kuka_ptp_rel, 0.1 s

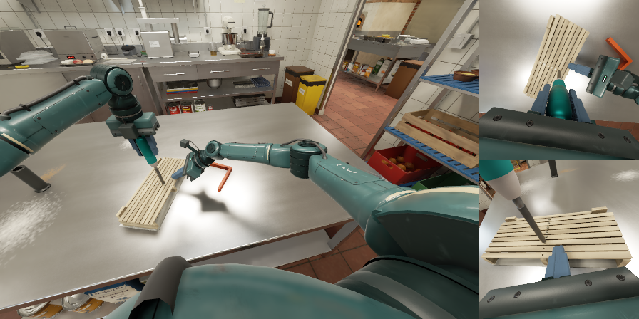R joints 68 17 -88 60 121 -33 119, 596 56 57, 22 80 -56, 96 -27 0, 0. L joints 88 16 -76 62 82 -101 29, 578 102 209, 1 0 -100, -27 -96 0, 35. Torso joints 353. Base. Head -21 42. Camera 108 -30 528, 69 -26 -67, -35 -93 0

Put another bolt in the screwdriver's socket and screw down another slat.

L: PTP_REL {A1 0.73, A2 -0.25, A3 0.37, A4 -0.26, A5 0.28, A6 -0.81, A7 0.04}
L: GRIP(0.0)
